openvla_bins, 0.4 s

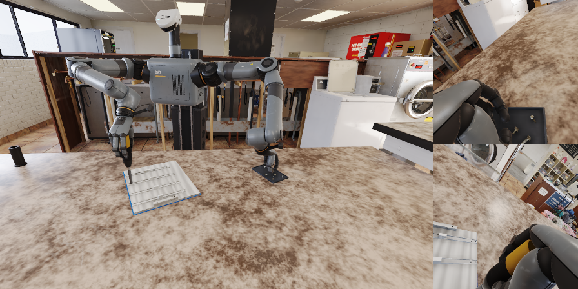R -348 29 774, -1 94 34, -7 34 -94, 27, tips 17 27 123, 26 70 124, 6 70 124, -14 42 56. L 263 125 931, 17 96 22, -48 28 -83, 1, tips 17 -34 107, 25 -59 109, 6 -44 75, -13 -40 66. Base. Camera 1245, 2 -92 -38

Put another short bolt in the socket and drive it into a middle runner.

128 131 129 128 128 128 30 128 128 128 128 128 128 128 128 128 128 128 128 128 128 128 128 128 128 2 128 128 128 128 128 128 128 128 128 128 128 128 128 128 128
